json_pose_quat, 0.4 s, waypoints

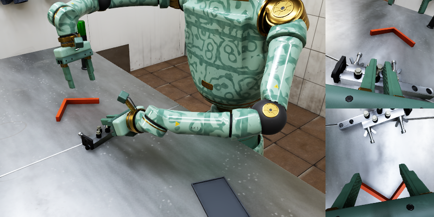R 578 -172 144, -5 24 -97, 98 17 -1, 70. L 577 -12 69, 24 -90 -35, -97 -26 0, 13. Base. Camera 951 760 613, -52 -68 -51, -79 61 0
{"right": {"position": [0.578, -0.172, 0.144], "rotation": [0.098, -0.638, -0.759, -0.078], "gripper": 0.070}, "left": {"position": [0.577, -0.012, 0.069], "rotation": [0.347, 0.652, -0.501, 0.451], "gripper": 0.013}, "base": [0.000, 0.000, 0.000]}

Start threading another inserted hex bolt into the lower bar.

{"left": {"position": [0.577, -0.012, 0.063], "rotation": [0.349, 0.650, -0.503, 0.450], "gripper": 0.008}}
